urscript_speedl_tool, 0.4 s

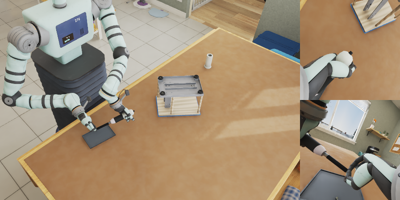R -264 1081 826, 56 80 -23, 25 -43 -87, 0, tips 16 35 89, 16 44 91, 6 38 53. L -85 1055 853, 53 44 -73, -6 -84 -54, 0, tips 30 -55 85, 16 -30 60, 5 -29 59. Base. Camera 1892, 1 72 69, 100 -1 0

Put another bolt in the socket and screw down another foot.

speedl(in_tool([-0.001, -0.002, -0.001, 0.58, -0.02, 0.12]), a=5) # right
rq_move(255) # right
set_thumb([0.001, 0.003, 0.000]) # right
set_index([0.000, 0.000, 0.000]) # right
set_middle([0.000, 0.000, 0.000]) # right
speedl(in_tool([0.000, 0.000, 0.000, 0.00, 0.00, 0.00]), a=5) # left
rq_move(255) # left
set_thumb([0.000, 0.000, 0.000]) # left
set_index([0.000, 0.000, 0.000]) # left
set_middle([0.000, 0.000, 0.000]) # left
set_base([0.000, 0.000, 0.000])
